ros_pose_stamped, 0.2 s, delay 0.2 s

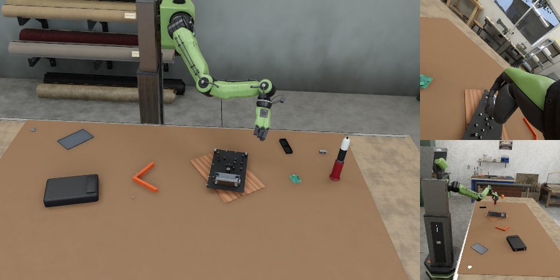R 453 -666 946, -13 -7 -99, -6 -100 8, 0, tips 18 39 106, 20 51 108, 7 45 63, -10 43 56. Base. Camera 209 -2026 1953, 2 80 -60, 100 1 4
pose: {position: {x: 0.4529, y: -0.6663, z: 0.9458}, orientation: {x: 0.997, y: -0.032, z: -0.065, w: 0.037}}
gripper: {position: 0.0000}
thumb: {thumb_x: 0.0179, thumb_y: 0.0388, thumb_z: 0.1058}
index: {index_x: 0.0196, index_y: 0.0514, index_z: 0.1078}
middle: {middle_x: 0.0067, middle_y: 0.0448, middle_z: 0.0625}
ring: {ring_x: -0.0099, ring_y: 0.0429, ring_z: 0.0555}
base: {forward: 0.0000, left: 0.0000, turn_left: 0.000}

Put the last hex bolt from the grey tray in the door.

pose: {position: {x: 0.4522, y: -0.6671, z: 0.9465}, orientation: {x: 0.997, y: -0.033, z: -0.065, w: 0.037}}
thumb: {thumb_x: 0.0189, thumb_y: 0.0457, thumb_z: 0.1018}
index: {index_x: 0.0202, index_y: 0.0473, index_z: 0.1057}
middle: {middle_x: 0.0067, middle_y: 0.0446, middle_z: 0.0632}
ring: {ring_x: -0.0099, ring_y: 0.0421, ring_z: 0.0561}
base: {forward: 0.0200, left: 0.0000, turn_left: 0.000}
